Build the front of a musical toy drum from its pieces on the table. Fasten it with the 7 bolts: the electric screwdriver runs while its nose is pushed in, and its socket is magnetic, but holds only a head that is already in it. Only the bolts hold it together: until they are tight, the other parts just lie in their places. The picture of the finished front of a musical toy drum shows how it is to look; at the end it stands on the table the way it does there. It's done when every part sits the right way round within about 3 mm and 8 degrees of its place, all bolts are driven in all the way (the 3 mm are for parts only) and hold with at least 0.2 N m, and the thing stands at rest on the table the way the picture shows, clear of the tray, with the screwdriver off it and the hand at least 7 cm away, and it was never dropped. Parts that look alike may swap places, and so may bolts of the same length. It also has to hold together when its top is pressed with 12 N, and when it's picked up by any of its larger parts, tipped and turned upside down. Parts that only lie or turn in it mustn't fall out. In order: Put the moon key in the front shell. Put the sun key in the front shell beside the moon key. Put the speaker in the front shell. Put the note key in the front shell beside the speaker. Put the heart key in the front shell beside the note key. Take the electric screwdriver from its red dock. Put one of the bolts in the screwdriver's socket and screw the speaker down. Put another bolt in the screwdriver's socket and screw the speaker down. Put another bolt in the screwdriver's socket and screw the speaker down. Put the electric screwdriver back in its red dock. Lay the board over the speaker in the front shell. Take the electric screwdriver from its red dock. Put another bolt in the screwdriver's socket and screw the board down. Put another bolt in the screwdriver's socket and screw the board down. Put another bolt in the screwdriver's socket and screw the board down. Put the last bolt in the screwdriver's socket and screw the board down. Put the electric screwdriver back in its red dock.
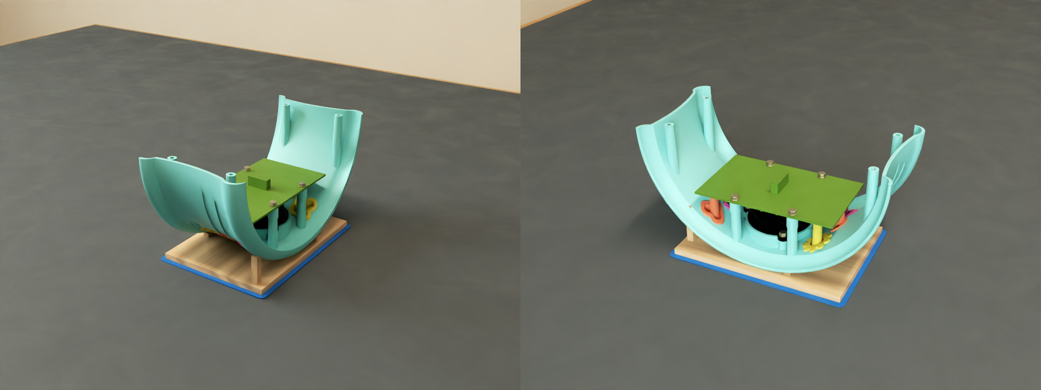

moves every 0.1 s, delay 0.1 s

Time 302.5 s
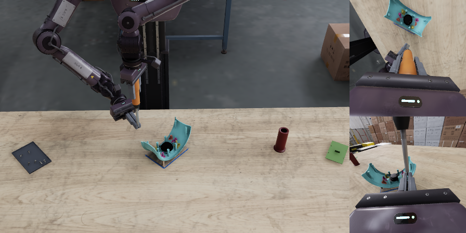C542 R464771535557520420419501442002e377702585 L463731535501600501450501413035e527626551

L501499503500536500500
L500499502501535500500
L500500501501533500500e492491504
hold
L501499501500498501500
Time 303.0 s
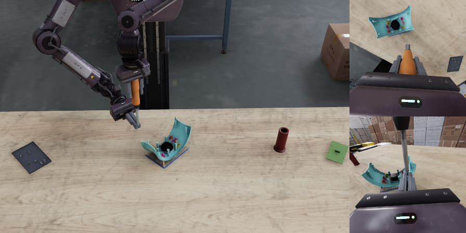C542 R464772535557520420419501442002e377702585 L463731536501600501411501454035e524621553

L502499501500481501500
L503499501500469500500
L502500501500464500500
L502500502500464500500e505511496
L501500503500464500500
